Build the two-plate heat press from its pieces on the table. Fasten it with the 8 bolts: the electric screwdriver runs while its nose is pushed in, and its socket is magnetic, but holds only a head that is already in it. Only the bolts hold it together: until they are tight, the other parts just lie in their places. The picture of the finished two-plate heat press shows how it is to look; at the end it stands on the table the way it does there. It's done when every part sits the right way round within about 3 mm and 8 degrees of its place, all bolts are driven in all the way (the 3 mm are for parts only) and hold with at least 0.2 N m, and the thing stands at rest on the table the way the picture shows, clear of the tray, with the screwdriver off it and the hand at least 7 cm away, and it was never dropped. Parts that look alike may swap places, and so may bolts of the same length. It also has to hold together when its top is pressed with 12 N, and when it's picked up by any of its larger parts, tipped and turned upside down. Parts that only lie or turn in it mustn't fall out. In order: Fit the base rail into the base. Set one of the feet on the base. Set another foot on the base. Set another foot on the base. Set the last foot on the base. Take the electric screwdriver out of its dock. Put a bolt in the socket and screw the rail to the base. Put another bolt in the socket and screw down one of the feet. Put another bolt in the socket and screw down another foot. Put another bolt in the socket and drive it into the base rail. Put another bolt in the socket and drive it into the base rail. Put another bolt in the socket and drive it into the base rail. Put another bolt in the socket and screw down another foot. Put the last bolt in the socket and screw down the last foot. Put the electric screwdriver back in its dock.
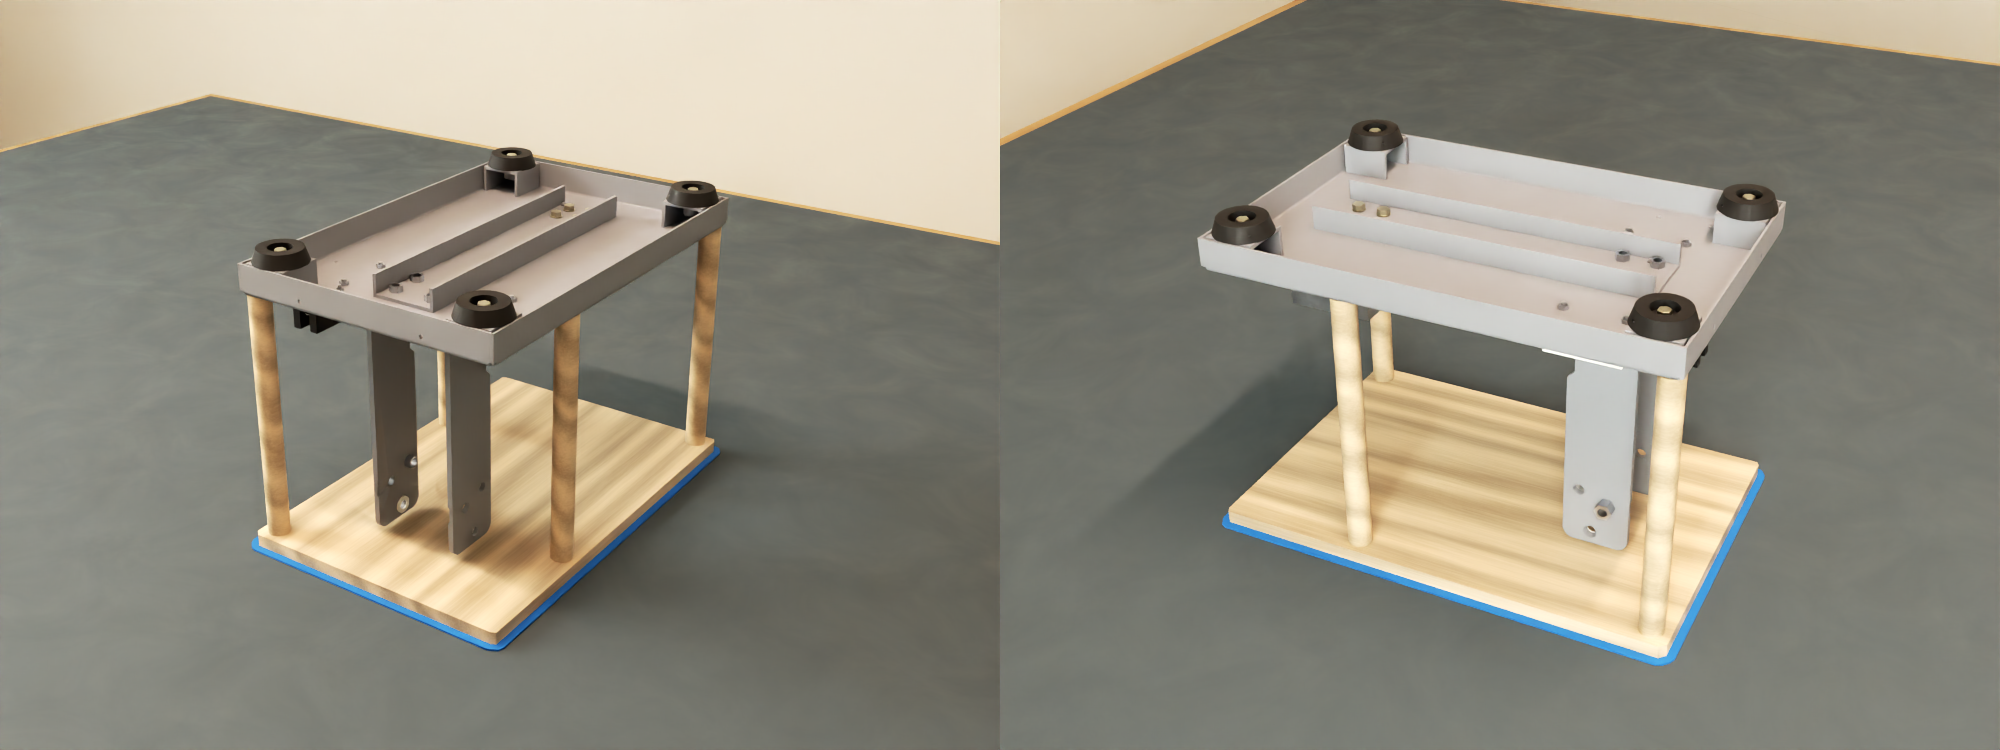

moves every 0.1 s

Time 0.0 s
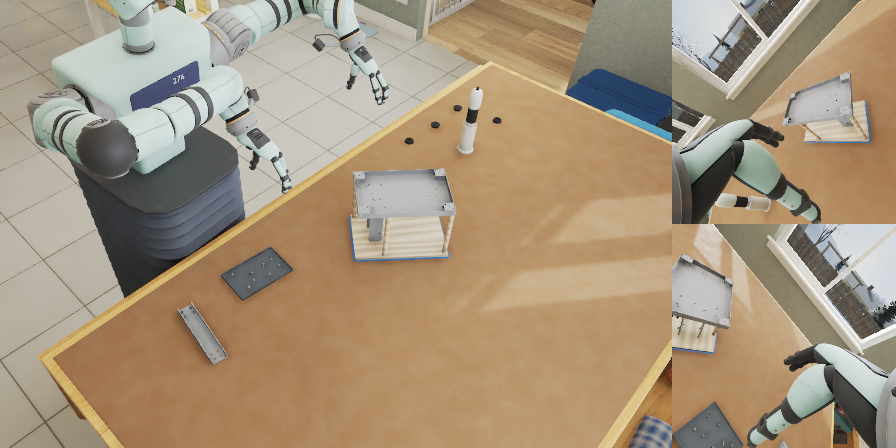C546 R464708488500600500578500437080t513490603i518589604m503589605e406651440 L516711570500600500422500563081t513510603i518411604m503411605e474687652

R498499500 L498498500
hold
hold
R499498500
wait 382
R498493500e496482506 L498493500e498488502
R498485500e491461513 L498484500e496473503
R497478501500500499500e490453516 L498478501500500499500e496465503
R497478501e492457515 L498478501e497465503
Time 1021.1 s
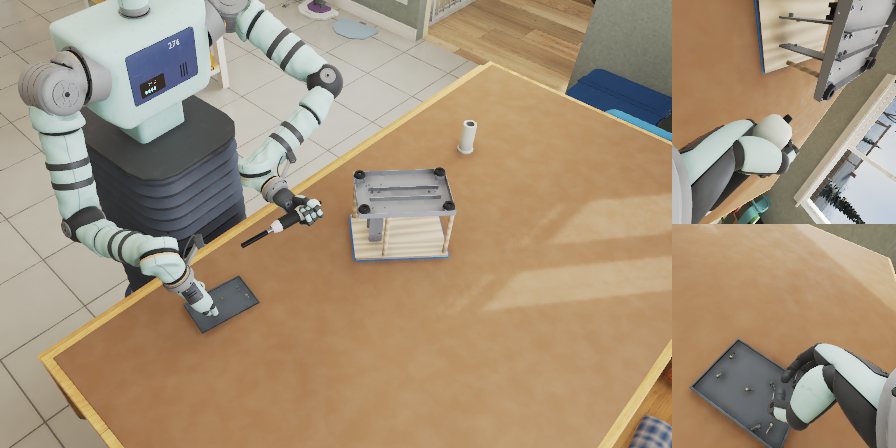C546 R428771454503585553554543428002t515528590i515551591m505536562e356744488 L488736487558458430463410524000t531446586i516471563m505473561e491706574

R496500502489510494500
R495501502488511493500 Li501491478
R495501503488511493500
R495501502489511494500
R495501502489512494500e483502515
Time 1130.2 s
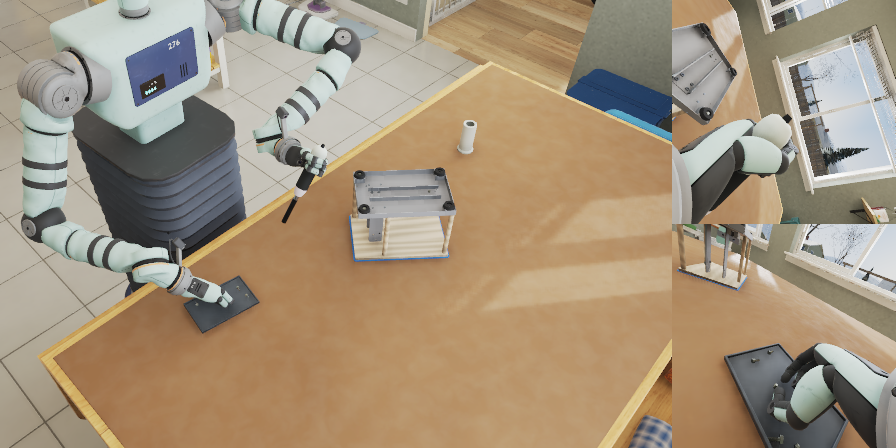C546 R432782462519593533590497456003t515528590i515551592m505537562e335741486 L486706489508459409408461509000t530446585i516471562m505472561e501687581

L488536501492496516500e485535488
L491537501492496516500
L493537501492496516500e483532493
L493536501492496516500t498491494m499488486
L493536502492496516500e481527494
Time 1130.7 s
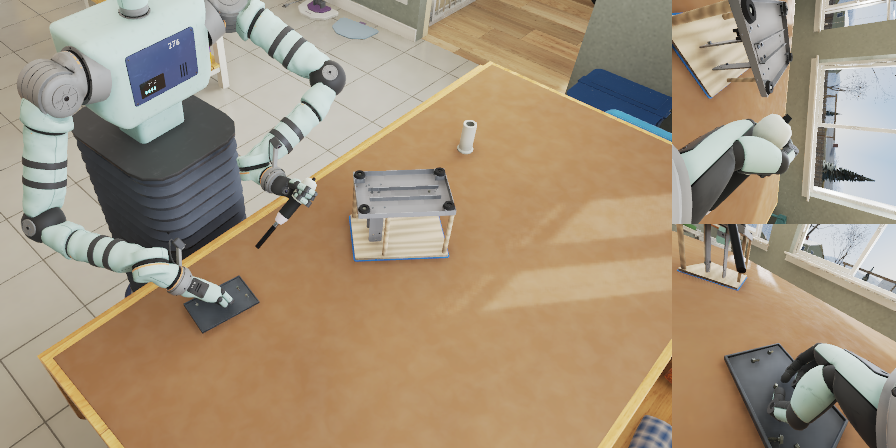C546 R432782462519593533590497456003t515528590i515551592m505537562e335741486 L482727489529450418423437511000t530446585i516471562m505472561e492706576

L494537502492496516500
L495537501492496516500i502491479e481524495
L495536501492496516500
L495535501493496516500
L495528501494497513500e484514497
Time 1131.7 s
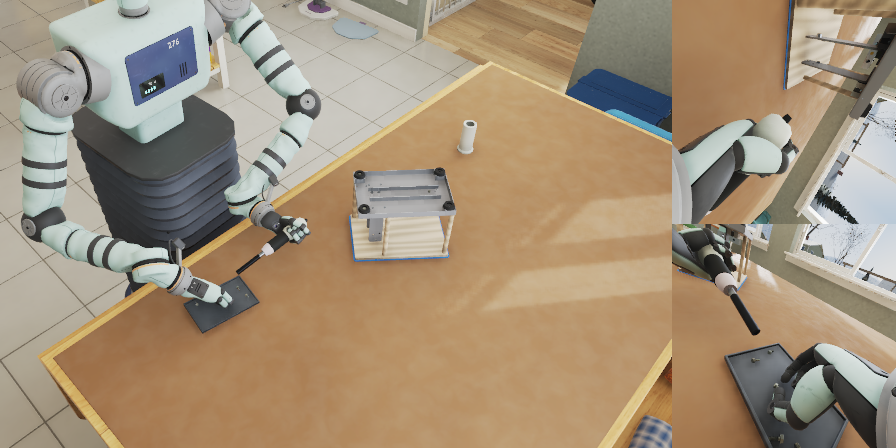C546 R432782462519593533590497456003t515528590i515551592m505537562e335741486 L479755490556451433450416520000t531446585i517471562m505472561e478722574

L500498501500500501500
hold
Li501491479
hold
hold
hold
hold
Lm499488486
hold
hold
hold
Lm500488486
hold
hold
hold
hold
hold
hold
Lm501488486
hold
hold
hold
hold
hold
hold
Lm500488486
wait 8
Lm499488486
hold
hold
Li502491479
hold
hold
hold
Lm501488486
hold
hold
hold
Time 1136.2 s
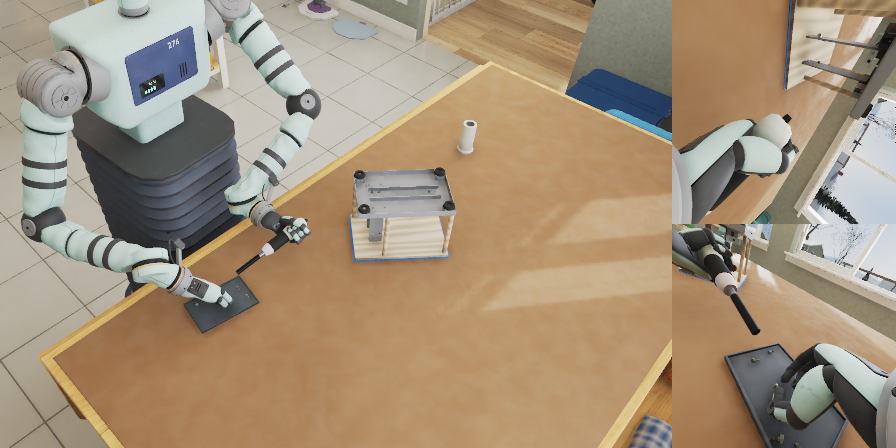C546 R432782462519593533590497456003t515528590i515551592m505537562e335741486 L479755490556451433450416520000t531446585i516471562m505472561e478722574

hold
Li501491479
hold
hold
hold
hold
hold
Lm499488487
hold
hold
hold
hold
hold
hold
Lm501488486
hold
hold
hold
hold
hold
hold
hold
hold
Lm500488486
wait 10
Lm499488486
hold
hold
hold
Li502491479m500488486
hold
hold
hold
Lm501488486
hold
hold
hold
hold
Li501491479
hold
hold
hold
hold
hold
Lm499488486
hold
hold
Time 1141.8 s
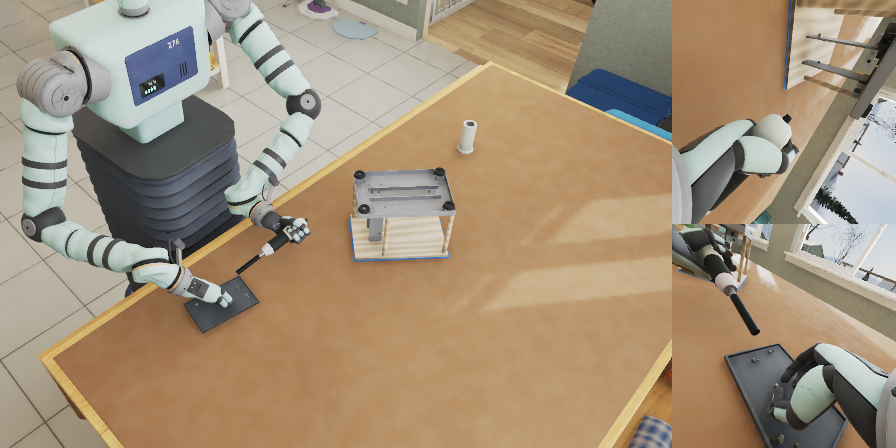C546 R432782462519593533590497456003t515528590i515551592m505537562e335741486 L479755490556451433450416520000t531446585i516471562m504472560e478722574

hold
Lt497491495
hold
hold
Lm501488486
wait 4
L498499499
L496501495
L493504491
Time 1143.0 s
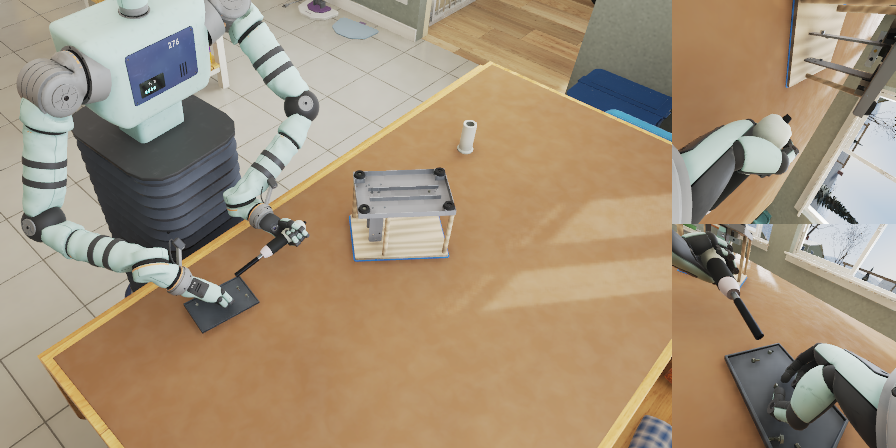C546 R432782462519593533590497456003t515528590i515551592m505537562e335741486 L478756488556451433450416520000t530446586i516471562m505472561e476723573

L491507488
L491507489i502491479
L492504491e489502490
L495501495
Lm500488486
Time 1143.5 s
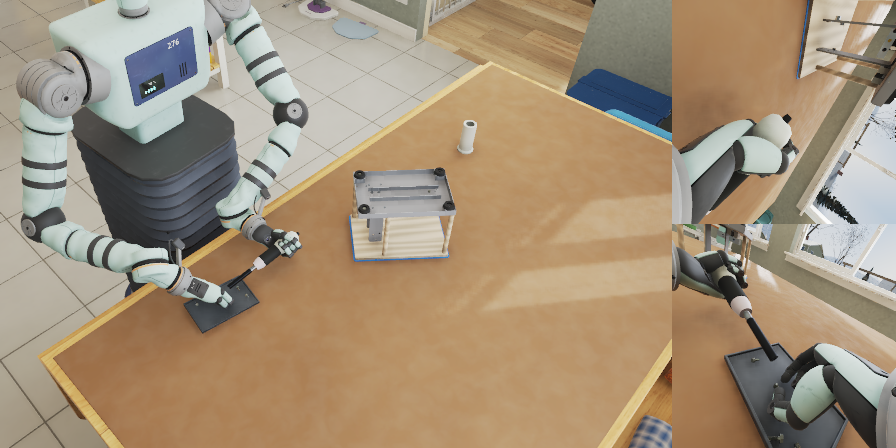C546 R432782462519593533590497456003t515528590i515551592m505537562e335741486 L475759483556451433450416520000t530446586i517471562m505472561e470725568

hold
Lt498490494
hold
hold
hold
Lt498490493
hold
hold
Li501491479
hold
Lm499488486
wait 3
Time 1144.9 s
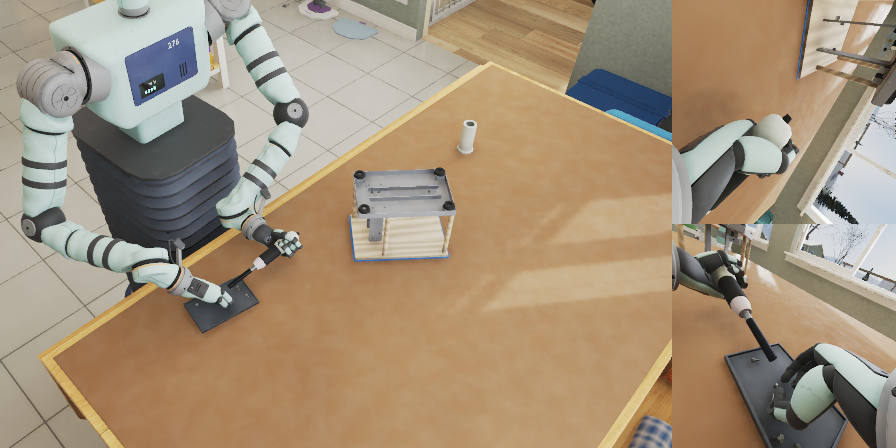C546 R432782462519593533590497456003t515528590i515551592m505537562e335741486 L475759483556451433450416520000t531446586i516471562m505472560e470725568

hold
hold
Lm500488486
hold
hold
Lm501488486
hold
hold
hold
hold
hold
hold
Lt497490494
hold
hold
hold
hold
hold
hold
Lm500488487
hold
hold
hold
hold
hold
Lt498490493m499488486
hold
hold
hold
Li502491479
Lm500488486
hold
Lm501488486
hold
hold
hold
hold
hold
Li501491479
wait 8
Lm499488486
hold
hold
hold
hold
hold
hold
Lm501488487
hold
hold
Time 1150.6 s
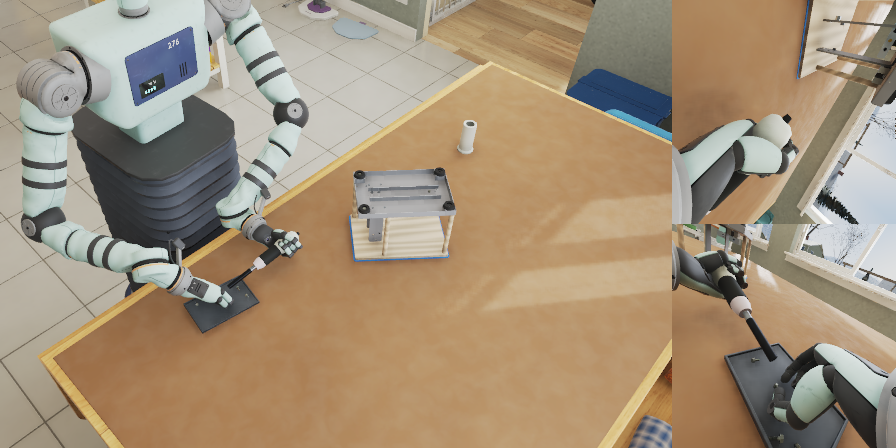C546 R432782462519593533590497456003t515528590i515551592m505537562e335741486 L475759483556451433450416520000t531446586i516471562m504472561e470725568

hold
hold
Lt497490494
hold
Lm500488486
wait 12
Lt498490493
hold
hold
hold
Lm499488486
hold
Li502491479
hold
Lm500488486
hold
hold
hold
Lm501488486
hold
hold
hold
Li501491479
hold
hold
hold
hold
hold
hold
hold
hold
Lm499488486
hold
hold
hold
hold
hold
hold
Lm501488486
hold
hold
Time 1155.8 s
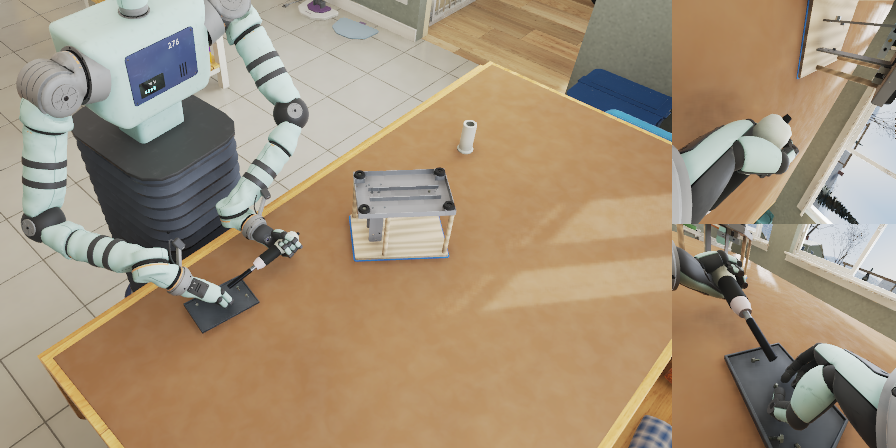C546 R432782462519593533590497456003t515528590i515551592m505537562e335741486 L475759483556451433450416520000t531446586i516471562m505472560e470725568

R499500501
R499502501
R499503501
R499503502
R499503502
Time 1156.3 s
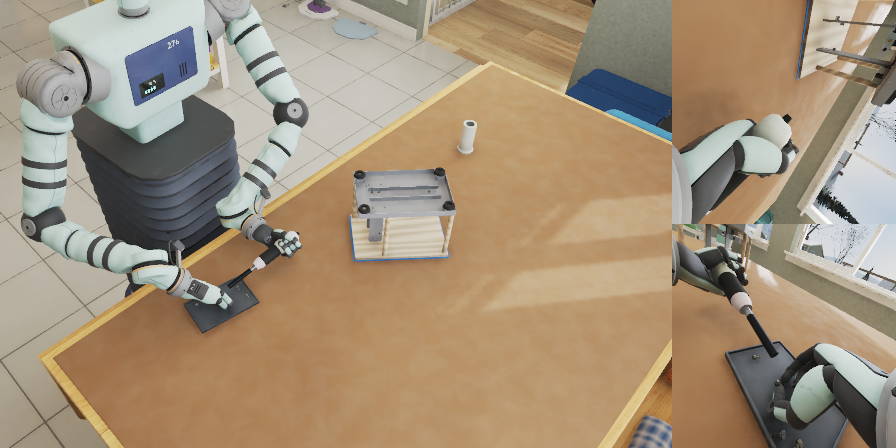C546 R432783462519593533590497456002t515529590i515551591m505537562e335741486 L475759483556451433450416520000t531446586i516471562m505472560e470725568

hold
Rt499498502
hold
Ri500500501
hold
Rt499497503
hold
Lm499488487
Rt499499501i500499500
Rt500502500i501497499m500500499
Rt500504499i501495498m500500497
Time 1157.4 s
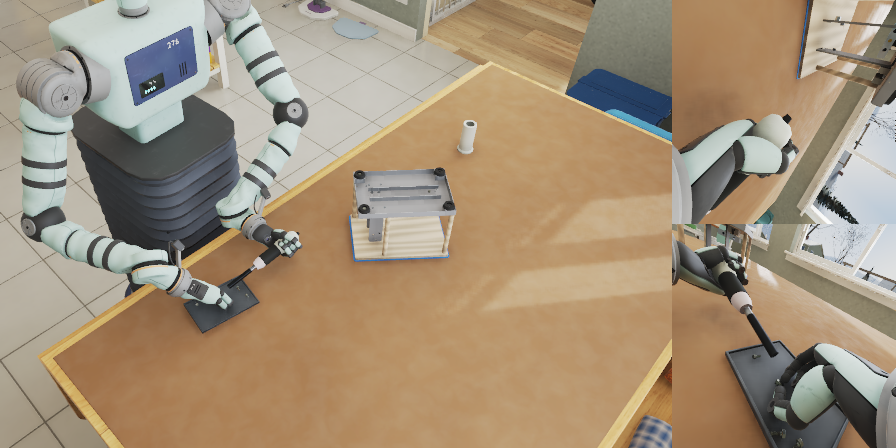C546 R432783462519593533590497456001t515530589i516549591m505537562e335741486 L475759483556451433450416520000t531446586i516471562m504472561e470725568

Rt500505498i501495497
R500502501i500496498m500500497
Rt500503500i500497499m500500497 Lm501488486
hold
Rm500500497
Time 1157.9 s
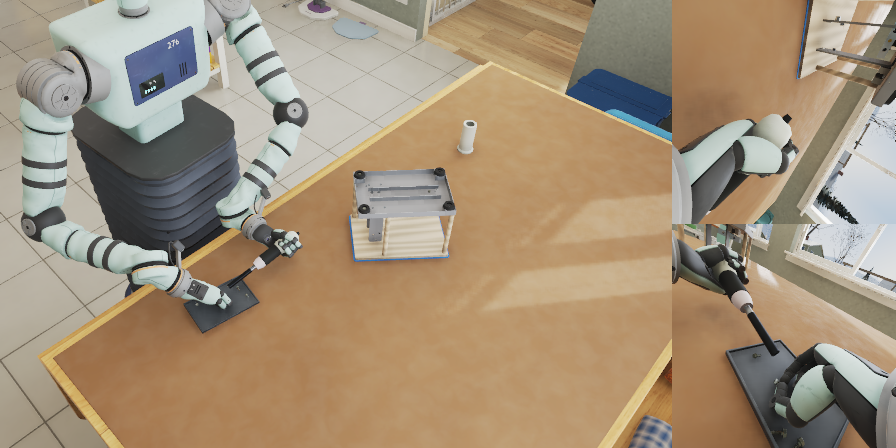C546 R432783462519593533590497456000t516533588i516545589m505537557e335741486 L475759483556451433450416520000t531446586i516471562m505472561e470725568

Rt499503500i500497500
Rm500500498
Rm500500498 Lt497490494
Rt500504499i501496499m500500498
Rm500500498
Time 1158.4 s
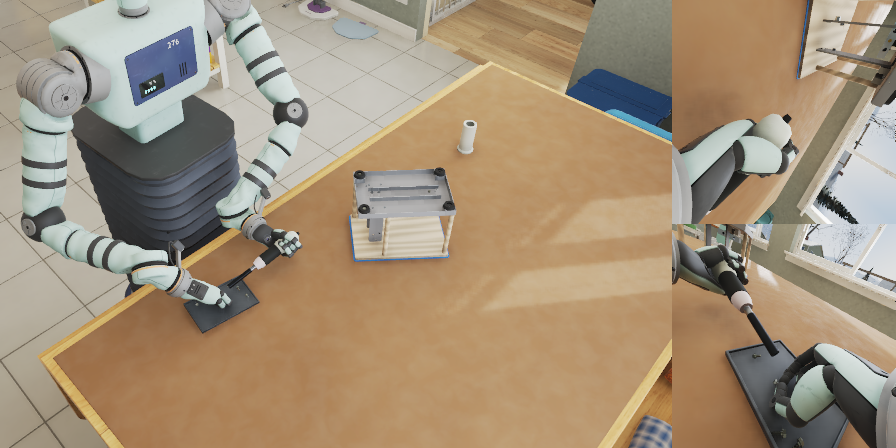C546 R432783462519593533590497456000t516533589i516545590m505537554e335741486 L475759483556451433450416520000t530446586i516471562m505472561e470725568

R500501501m500501498
R499497502 Li502491479
R499493502500501500500
R500491501505503501500t500505498i500496498 L500498501
R500491501511506502500 Lm500488486
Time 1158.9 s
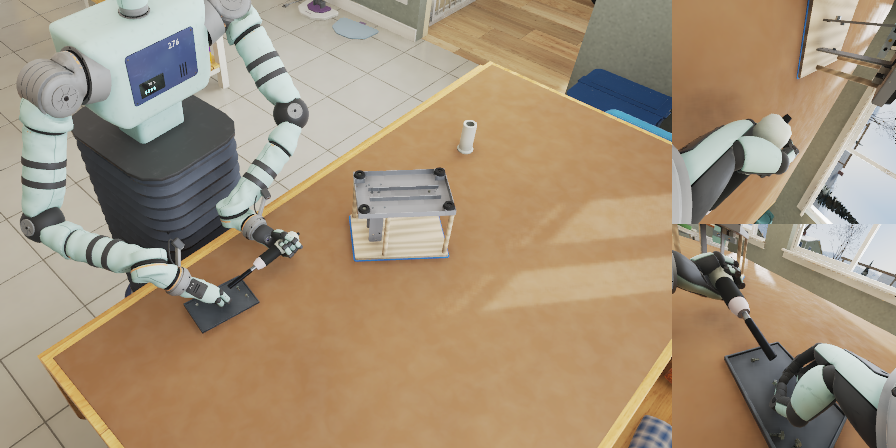C546 R432781463519591537588501453000t515533589i516545591m505538553e335741485 L475759483556451433450416520000t530446587i517471562m505472561e470725568

R501493501514508503500
R501496501516508503500t500506497i501495497
R501496501516508503500e508500497
R501496501516508503500
R501496502516508503500
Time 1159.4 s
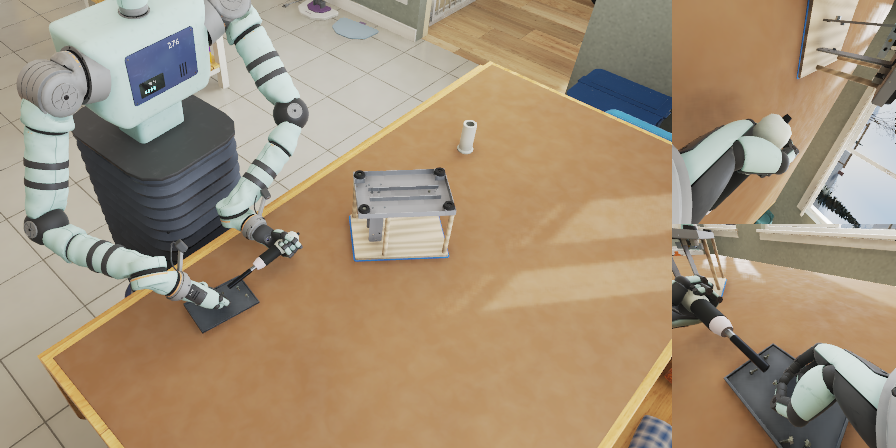C546 R432779463522577560580521444000t515534590i516545591m505538553e338741483 L475759483556451433450416520000t530446587i517471562m505472561e470725568

R500496502516509504500
R500496501515509504500 Lt498490493i501491479
R501497501515508503500
R501497502516508503500
R500497502515508503500
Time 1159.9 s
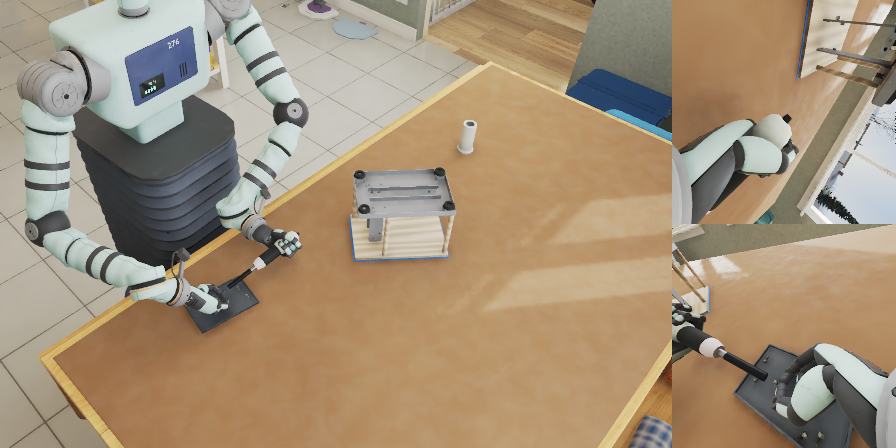C546 R433777464528558577568544442000t515534590i516545591m505538553e340740481 L475759483556451433450415520000t531446586i516471562m505472561e470725568

R502496504510505502500
R504495505504502501500i501495498
R503496504501501500500
Rt501506497
R500499502 Lm499488486
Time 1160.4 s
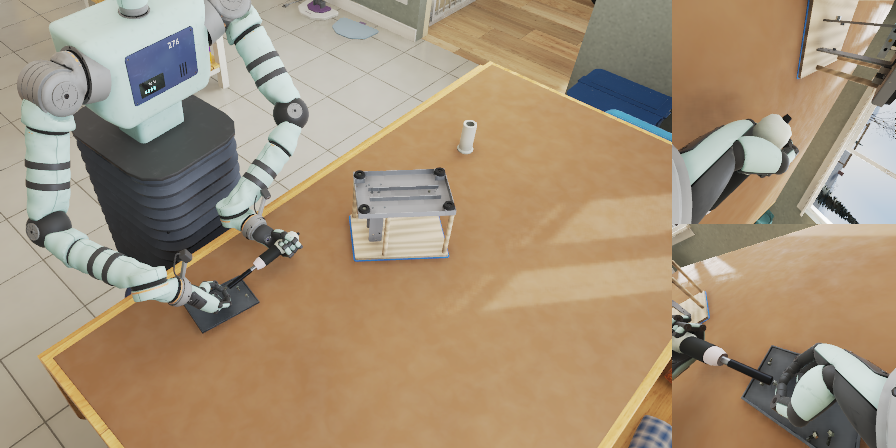C546 R434776465530553579565549442000t515534590i516544591m505538553e340739480 L475759483556451433450416520000t531446586i516471562m505472561e470725568

hold
R500498501
hold
R500499501 Lm500488486
hold
R501498502
R502498502 Lm501488486
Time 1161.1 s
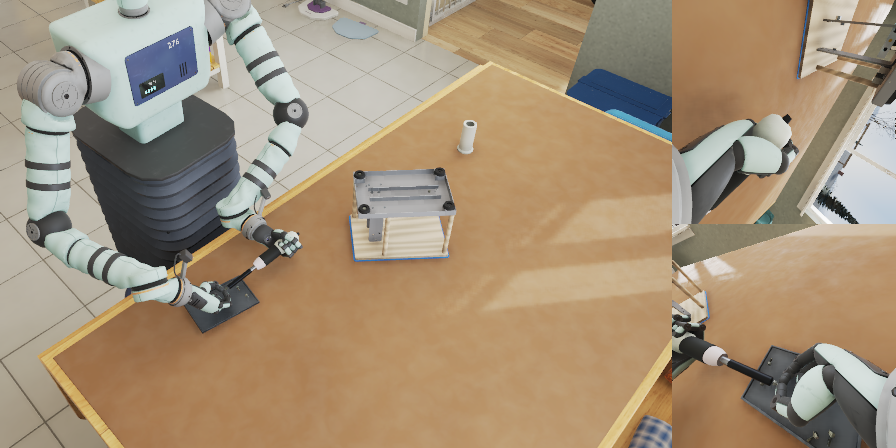C546 R435777465530553579565549442000t515534590i516544591m505538553e341740480 L475759483556451433450416520000t531446586i516471562m504472560e470725568

R502498503 Li502491479
R502498503
R502498503
hold
R501499503
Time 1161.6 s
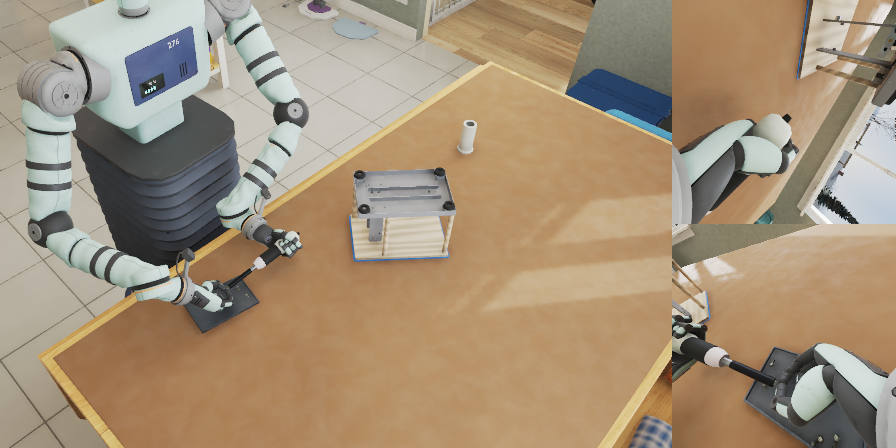C546 R436776466530553579565549442000t514534590i516544591m505538553e341740480 L475759483556451433450415520000t531446586i517471562m505472560e470724568

hold
R500500503499499501500
R500499502496497504500t502506496
R501497502493495506500 Li501491479
R501496501490493508500
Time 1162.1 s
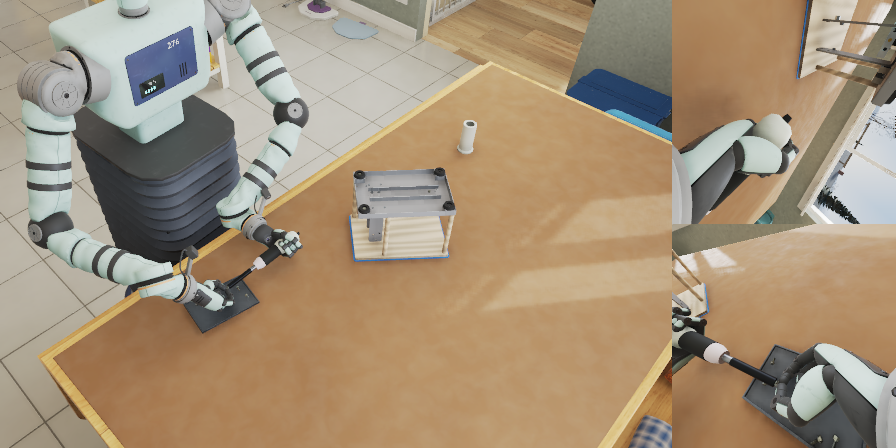C546 R436777466525559577565549442000t515534590i516545591m505538553e342739479 L475759483556451433450416520000t531446586i517471562m505472560e470724568

R501496500490492509500i501496497
R501497500491493508500
R500497501493495506500t502506497
hold
R500498502497500500500e501503504
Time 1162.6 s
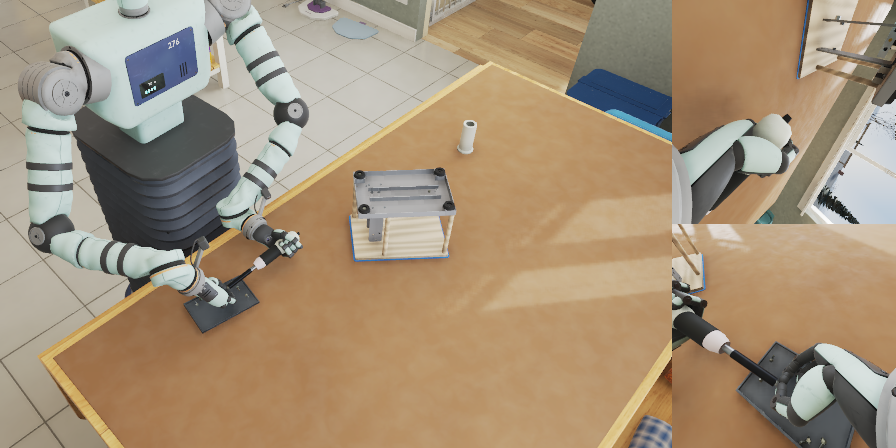C546 R435777466509571570565549442000t515534590i517545591m505538553e345736473 L475759483556451433450416520000t531446586i516471562m505472560e470724568

R500498502494502496500 Lm499488486
R500498502491503493500
R500498502489503491500
R500498502488504490500
R499498503487504490500
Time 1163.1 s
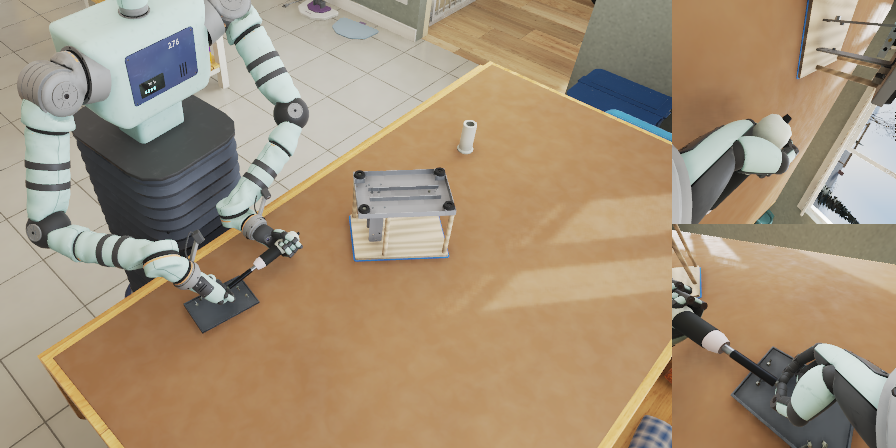C546 R436777466522579557567530432000t515534590i517545591m505538553e340740481 L475759483556451433450416520000t531446586i516471562m504472560e470725568

R499498503486504490500
R500497502486505490500
R500497502487505490500 Lm501488486
R500499503487504490500
R499500502487504490500
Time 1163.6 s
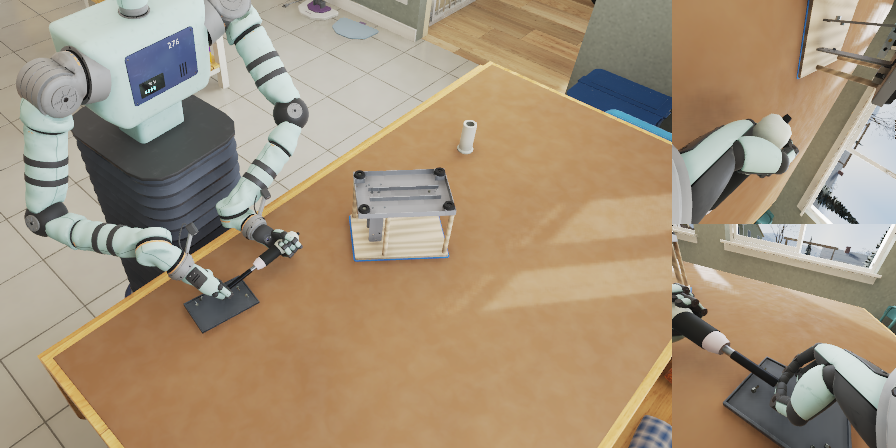C546 R436776465541585534564500423000t516534590i517545591m505538553e333744494 L475759483556451433450416520000t531446586i516471562m505472560e470725568

R499499502487504490500i500496498
R500499502486505490500
R500499502486505490500
R499499503487504491500
R499499502487504491500
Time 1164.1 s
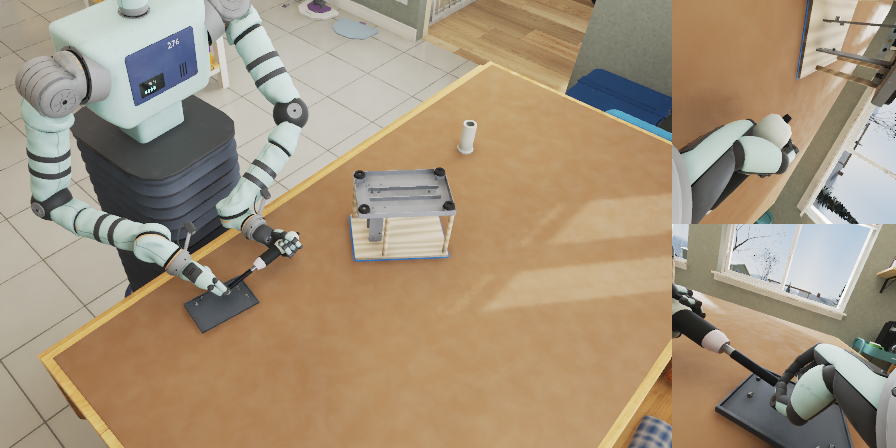C546 R436776465558581509555469422000t516535590i516545591m505538553e330746509 L475759483556451433450416520000t531446586i516471562m505472560e470725568

R500499502489504495500
R500498502494503503500
R501497502501502509500e506502497
R501498501507499511500t501506497
R501498500511497510500
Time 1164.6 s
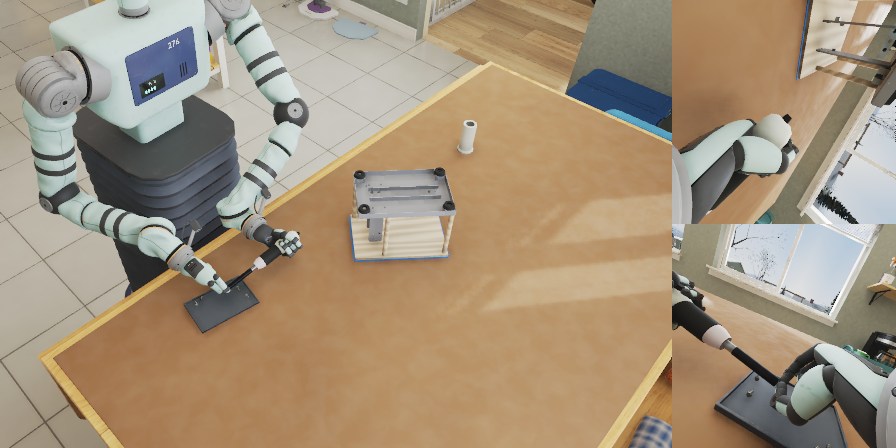C546 R436776465553585502554468422000t516535590i516545591m505538553e333748512 L475759483556451433450416520000t531446586i516471562m505472560e470725568

R501498500513496510500
R500497500513495510500
R500497500513495510500
R501497500513496511500i501495498 L499498501499500501500
R501497500513496511500e513495472 Lm499488487
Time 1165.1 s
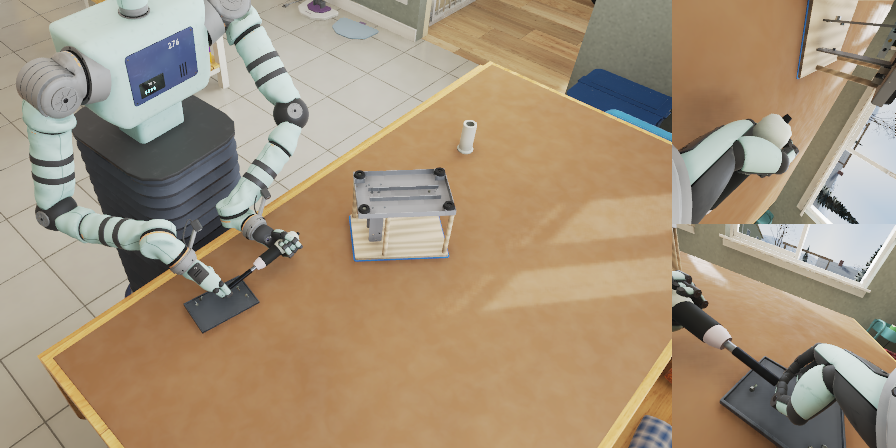C546 R436776465535590527563499423000t515535590i516545591m505538553e337746498 L475759483556451433450416520000t531446586i516471562m505472560e470725568

R501498501513495510500
R501498501513495510500
R501498500513495511500
R501498500512496511500
R501498501512496510500 Lt497490494
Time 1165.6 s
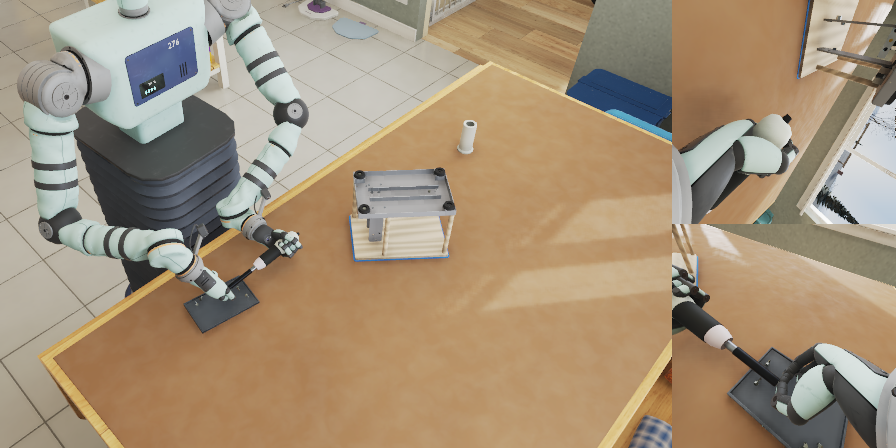C546 R436776466514585550567529431000t515535590i516544591m505538553e344743485 L475759483556451433450416520000t531446586i516471562m504472561e470725568

R501498501513496510500t500503498 Lm501488486
R501498500511496509500t501504498m500500501
R501498500508497506500i501495497
R500498501504498503500t501505497 Li502491479
hold
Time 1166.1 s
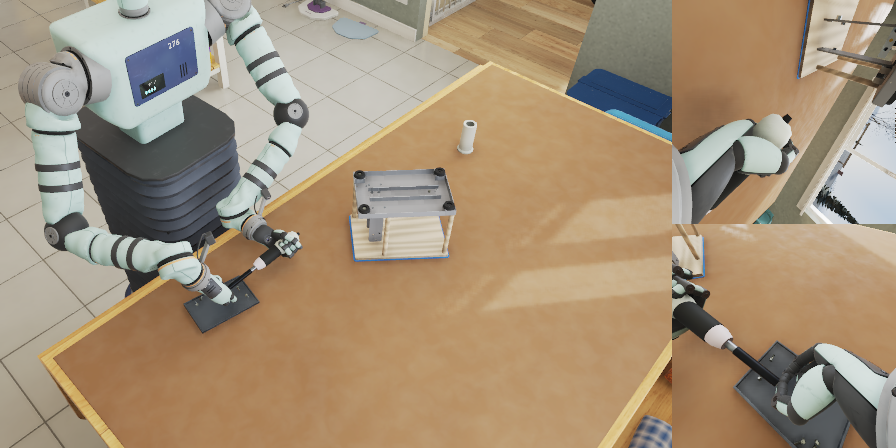C546 R436776466500577564566549442000t515536590i517543591m505538553e351740478 L475759483556451433450416520000t530446587i516471562m505472561e470725568

R500497501500500501500m500500499
hold
hold
hold
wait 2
Rt500504498i500496498
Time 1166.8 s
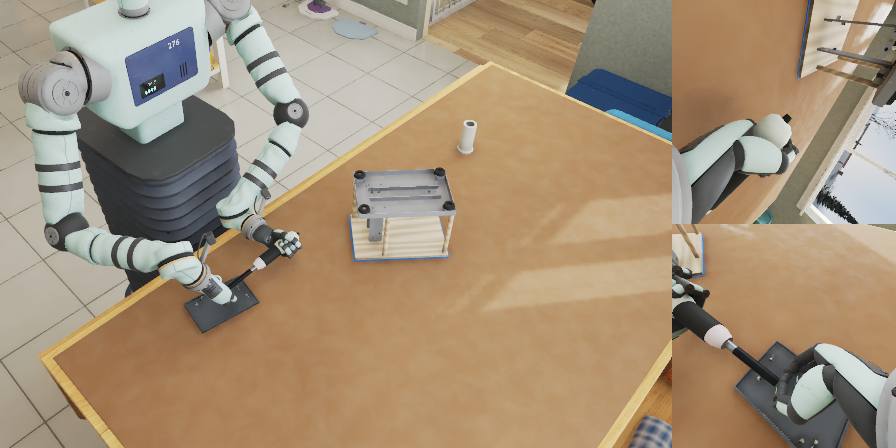C546 R436776466499576564565549442000t515536590i517543591m505538552e351739478 L475759483556451433450416520000t530446587i517471562m505472561e470725568

Ri500497498 Lt498490493
Rt500503499i500497499m500500501
R498500501501501499500t500502499i500498499
R497501500m500499502
R498500499m500499502
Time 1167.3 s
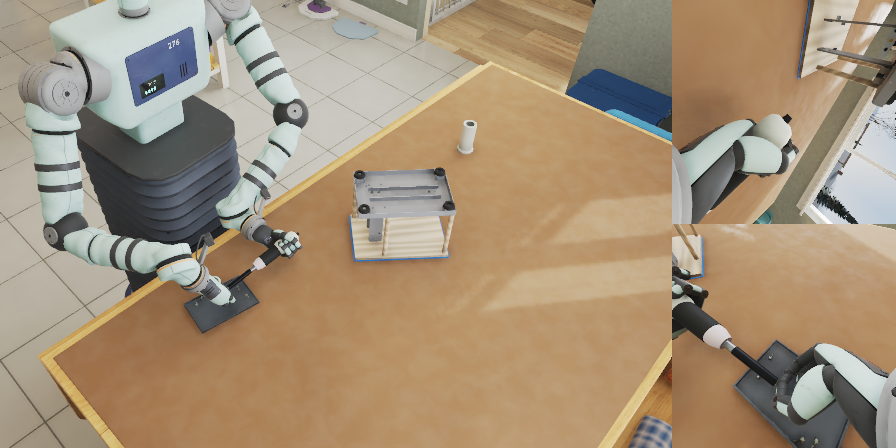C546 R435777465501576565565549442000t515536590i516543591m505537554e350739478 L475759483556451433450416520000t531446586i517471562m505472560e469725568

R499498500m500499503 Li501491479
hold
R499498501500500499500t500501500m500500502
hold
R500498501500500500500m500500501 Lm500488486
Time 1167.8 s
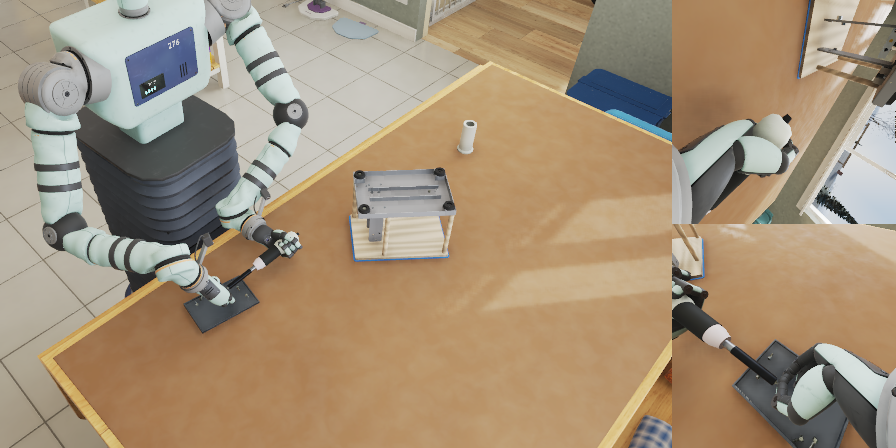C546 R435776465501576565565549442000t515536590i516543591m505537556e350739478 L475759483556451433450416520000t531446586i516471562m505472560e469725568

Ri500499499m500500501
hold
Rm500500501
hold
R499499501
hold
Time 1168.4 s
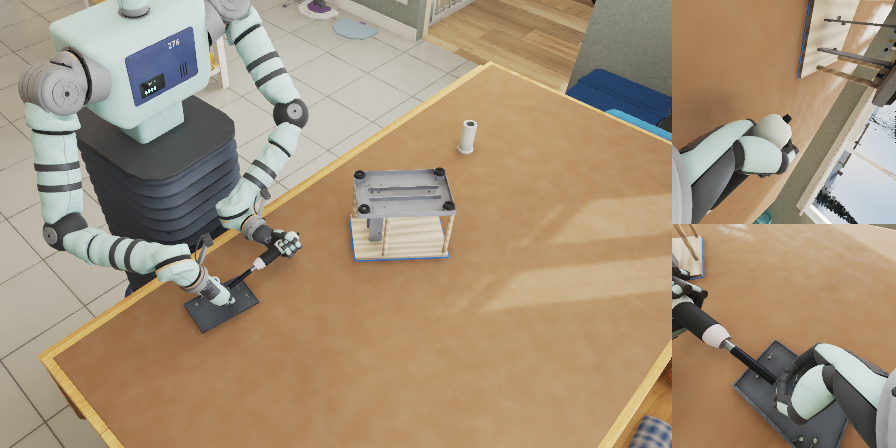C546 R435776465501576565565549442000t515536590i516544592m505536557e350739478 L475759483556451433450416520000t531446586i516471562m505472560e469725568

R499499500
R498499500
hold
hold
hold
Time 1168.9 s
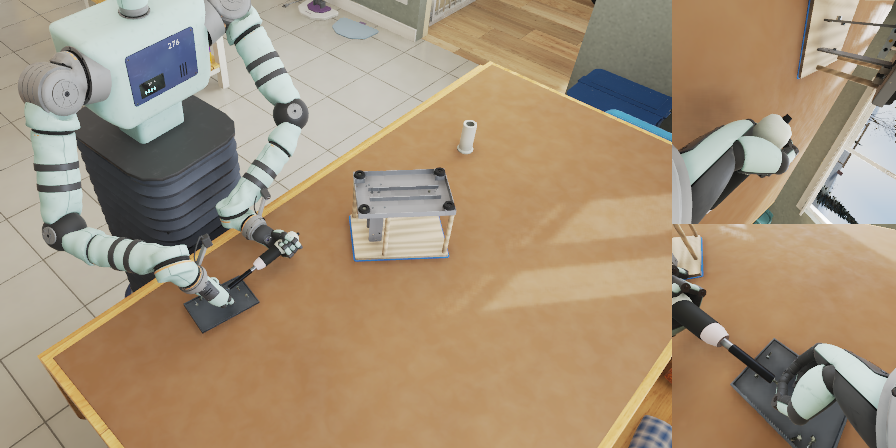C546 R434777465501576565565549442000t515536590i516544592m505536558e350739478 L475759483556451433450416520000t531446586i516471562m505472560e470725568

hold
Li502491479
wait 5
Rt500499500i500500499m500500501
Rt500496500i499504500m500500502
R498499500t500493501i499507500m500501503
R495500498t500493501m500501503
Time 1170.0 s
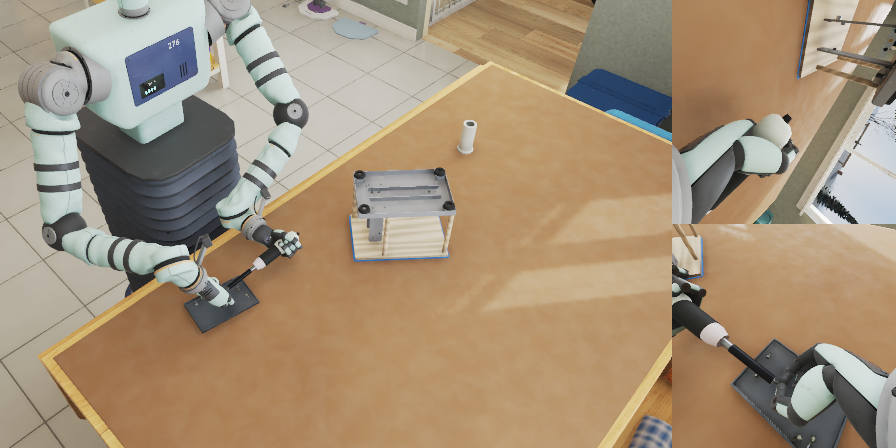C546 R434777465501576565565549442000t515533590i516547591m506537559e350739478 L475759483556451433450416520000t531446586i517471562m505472560e470725568

R493502494498500499500m500500502 L500497502
R493503492497501497500m500500502 L500495502i501491479
R498503493494503493500 L500491501
R504503495491504490500 L500487501
R507502494489505489500 L500486502
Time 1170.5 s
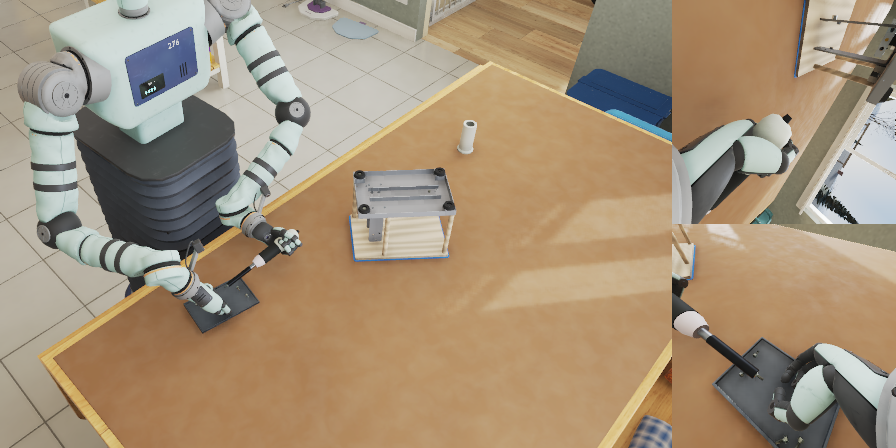C546 R433779460511580559567538436003t514528591i515551592m506537562e345741481 L475756483556451433451415520000t531446586i516471562m505472560e471724568

R508501492488505489500 L501486502e506493498
R510500491488505488500 L500486501
R510499490489505488500e500507516 L500486500
R509497491491504490500 L500488501
R507497492492503493500 L500491501
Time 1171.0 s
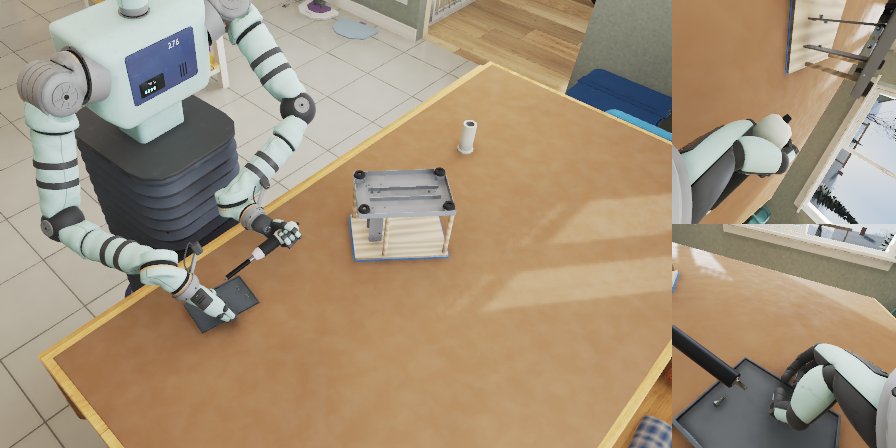C546 R439780454532586540566510426003t514528591i515551592m506537562e344744489 L475750483556451433451415520000t531446586i516471562m505472560e474721568

R504497496495502495500 L500494501
R501498499498501498500
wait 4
Lm499489486
hold
hold
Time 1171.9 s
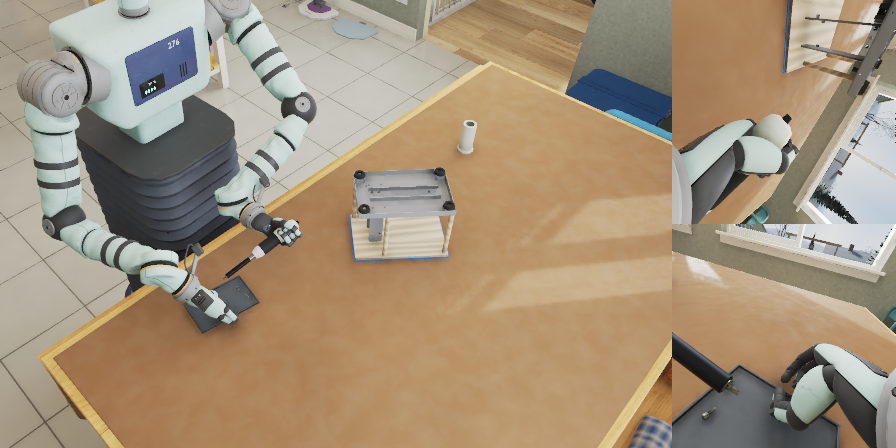C546 R440779452536586536565504424003t514528591i515551592m506537562e344745490 L475749483556451433450416520000t531446586i516471562m504472560e475721568

hold
Lm500488486
Li502491479
Lm501488486
hold
hold
hold
hold
hold
hold
hold
hold
hold
Li501491479
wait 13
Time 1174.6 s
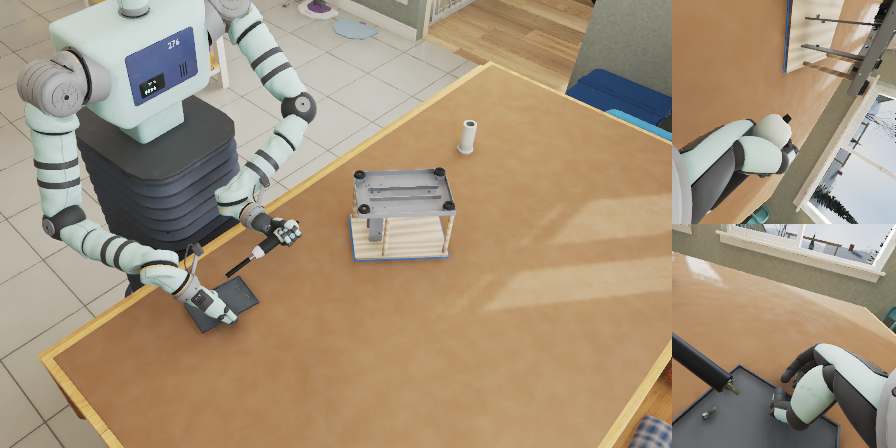C546 R440780452536586536565504424003t514528591i515551592m506537562e344745490 L475749483556451433450416520000t531446586i516471562m505472560e475721568

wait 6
Lm500488487
hold
hold
hold
hold
hold
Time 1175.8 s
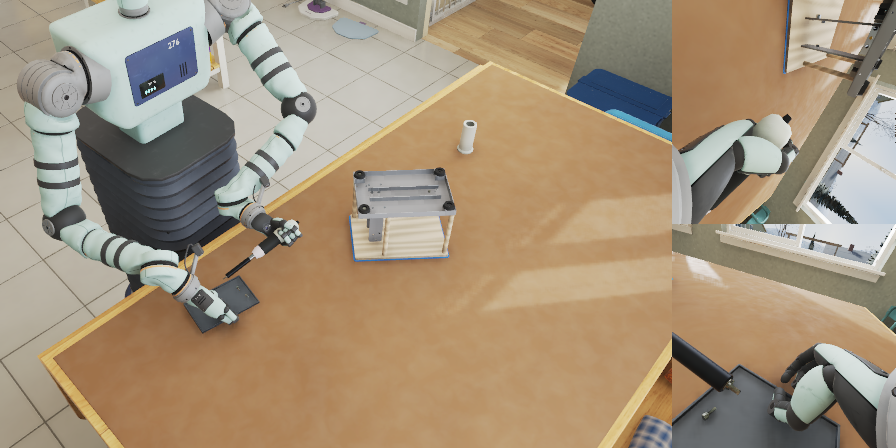C546 R440780452536586536565504424003t514528591i515551592m506537562e344745490 L475749483556451433450416520000t531446586i516471562m505472560e475721568

hold
Li502491479
hold
hold
hold
hold
hold
hold
hold
Li501491479
hold
Lm500488486
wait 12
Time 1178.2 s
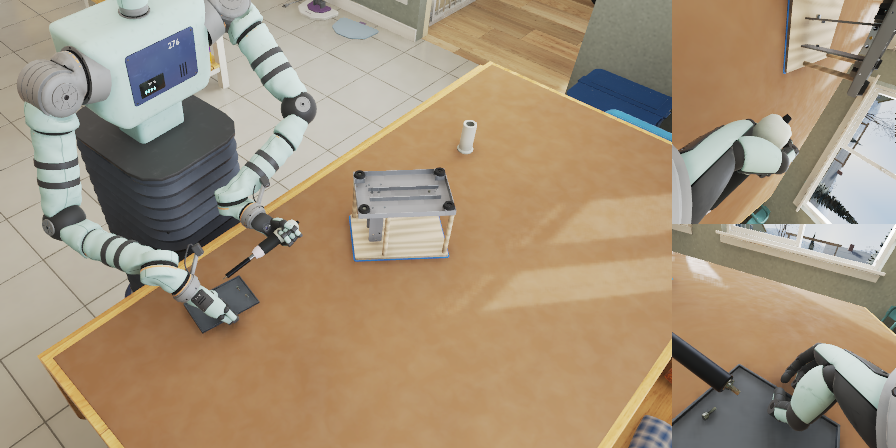C546 R440780452536586536565504424003t514528591i515551592m506537562e344745490 L475749483556451433450416520000t531446586i516471562m504472560e475721568

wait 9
Li502491479
hold
hold
hold
hold
hold
hold
